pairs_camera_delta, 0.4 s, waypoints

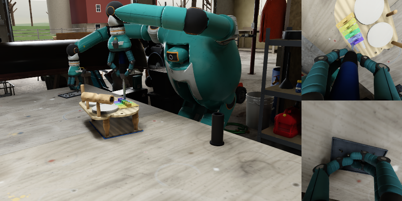R -441 -61 1615, 2 96 27, -42 25 -87, 0, tips 0 -6 129, 12 4 130, -12 4 130. L -111 -112 1081, 9 96 27, -99 5 15, 17, tips 0 18 145, 12 -17 146, -12 -16 147. Base. Camera 383, -3 -96 -26

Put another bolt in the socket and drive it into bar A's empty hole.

R: position x=-1 y=+0 z=+0 rotation rx=+0.1 ry=+0.0 rz=-0.1 thumb thumb_x=+0 thumb_y=+1 thumb_z=+0 index index_x=+0 index_y=+0 index_z=+0 middle middle_x=+0 middle_y=+0 middle_z=+0 | L: position x=+0 y=+1 z=+1 rotation rx=-0.5 ry=+0.7 rz=+0.3 grip=-14 thumb thumb_x=+0 thumb_y=-25 thumb_z=-13 index index_x=+0 index_y=+26 index_z=-13 middle middle_x=+0 middle_y=+18 middle_z=-7 | base forward=+0 left=+0 turn_left=+0.0
